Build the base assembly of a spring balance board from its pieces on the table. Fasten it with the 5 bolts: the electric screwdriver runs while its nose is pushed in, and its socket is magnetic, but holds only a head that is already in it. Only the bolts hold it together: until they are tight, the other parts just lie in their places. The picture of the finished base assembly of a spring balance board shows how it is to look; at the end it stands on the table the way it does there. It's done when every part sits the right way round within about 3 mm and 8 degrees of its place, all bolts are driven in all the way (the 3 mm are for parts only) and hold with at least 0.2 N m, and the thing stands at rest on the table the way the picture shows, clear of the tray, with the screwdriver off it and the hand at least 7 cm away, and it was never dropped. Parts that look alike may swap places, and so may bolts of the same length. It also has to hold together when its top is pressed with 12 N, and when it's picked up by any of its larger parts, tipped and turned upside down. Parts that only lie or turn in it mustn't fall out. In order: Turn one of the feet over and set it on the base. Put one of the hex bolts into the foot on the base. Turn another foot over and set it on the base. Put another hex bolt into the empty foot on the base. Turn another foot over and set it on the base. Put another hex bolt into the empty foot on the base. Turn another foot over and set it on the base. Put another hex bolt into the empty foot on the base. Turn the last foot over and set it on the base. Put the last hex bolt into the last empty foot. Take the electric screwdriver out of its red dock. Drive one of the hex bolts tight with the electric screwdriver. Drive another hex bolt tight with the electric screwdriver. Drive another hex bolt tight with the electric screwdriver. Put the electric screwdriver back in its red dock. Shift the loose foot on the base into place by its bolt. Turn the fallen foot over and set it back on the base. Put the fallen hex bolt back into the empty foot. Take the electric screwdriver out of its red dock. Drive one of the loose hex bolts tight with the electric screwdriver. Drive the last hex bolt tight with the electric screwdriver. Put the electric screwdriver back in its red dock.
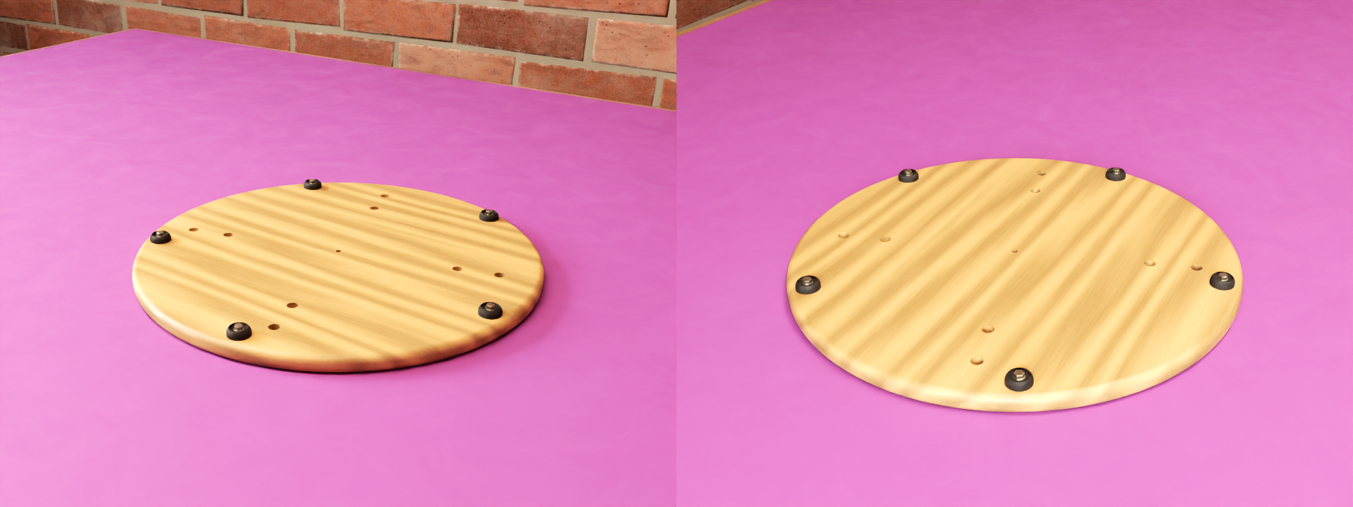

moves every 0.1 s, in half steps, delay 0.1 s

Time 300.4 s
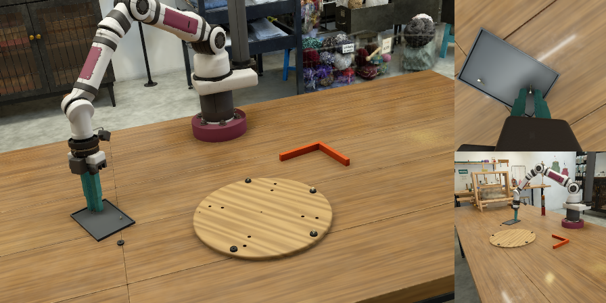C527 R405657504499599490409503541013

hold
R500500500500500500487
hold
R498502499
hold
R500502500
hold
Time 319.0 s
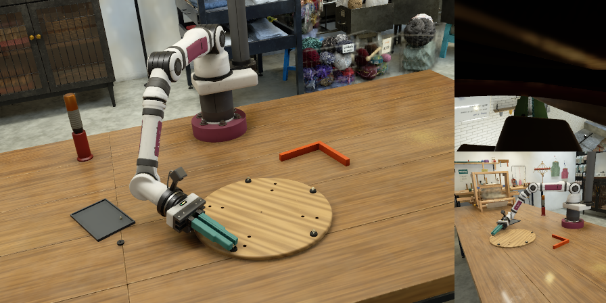C527 R487652451574525437565499576006

hold
hold
hold
hold
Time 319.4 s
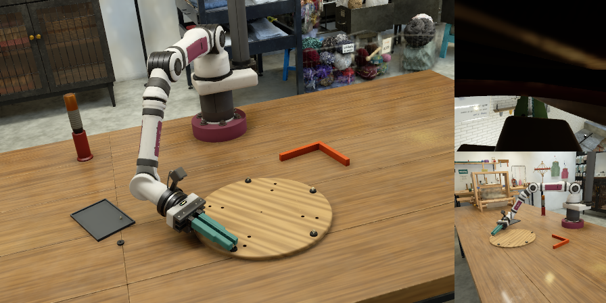C527 R487652451574525437565499576006

hold
hold
hold
hold
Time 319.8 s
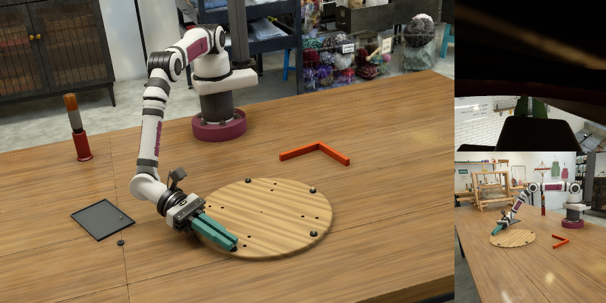C527 R487652451574525437565499576006

hold
hold
hold
hold
